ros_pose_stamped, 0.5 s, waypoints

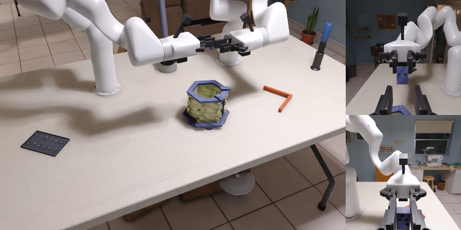R 403 -23 1087, 0 100 0, 100 0 0, 20. L 402 53 1053, -1 -100 0, -100 1 1, 32. Camera 1307 -566 1572, -72 33 -62, 42 91 0
right_pose: {position: {x: 0.4031, y: -0.0227, z: 1.0865}, orientation: {x: -0.499, y: -0.500, z: -0.500, w: 0.501}}
right_gripper: {position: 0.0196}
left_pose: {position: {x: 0.4018, y: 0.0525, z: 1.0530}, orientation: {x: 0.500, y: -0.502, z: 0.496, w: 0.503}}
left_gripper: {position: 0.0320}

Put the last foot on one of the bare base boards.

right_pose: {position: {x: 0.4032, y: -0.0225, z: 1.0866}, orientation: {x: -0.499, y: -0.500, z: -0.500, w: 0.501}}
right_gripper: {position: 0.0099}
left_pose: {position: {x: 0.4036, y: 0.0232, z: 1.0518}, orientation: {x: 0.501, y: -0.501, z: 0.497, w: 0.502}}
